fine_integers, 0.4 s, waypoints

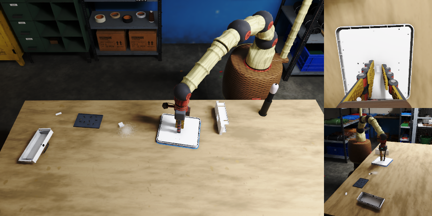R 553 -550 795, -1 0 -100, 99 -17 -1, 20. Base. Camera 1379 -646 1893, -66 0 -75, 0 100 0
55310,-54980,79529,-23930,-20223,86,2048,0,0,0

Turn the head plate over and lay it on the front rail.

55304,-54971,79500,-23916,-20212,89,0,3,-14,1
